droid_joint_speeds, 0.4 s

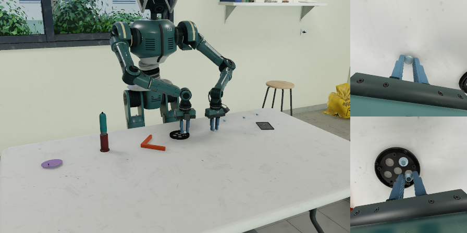R joints 60 6 -97 71 -116 71 -97, 425 20 797, 0 0 -100, 21 98 0, 21. L joints 42 40 -73 88 -126 74 49, 425 213 779, 0 0 -100, 2 -100 0, 21. Torso joints 490. Base. Camera 1935 -759 1491, -85 40 -34, 43 90 1

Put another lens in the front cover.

[-0.05, -0.03, -0.03, -0.10, -0.02, -0.07, -0.04, 0.83, 0.00, 0.00, 0.00, 0.00, 0.00, 0.00, 0.00, 0.84, 0.000, 0.000, 0.000, 0.000]
